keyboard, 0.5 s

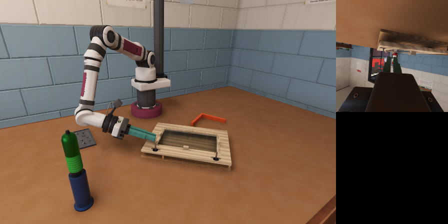R -51 357 581, 94 34 3, -3 0 100, 6. Camera 426, 1 40 91, 100 -2 0

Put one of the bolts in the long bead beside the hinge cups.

> d3 f10 x6
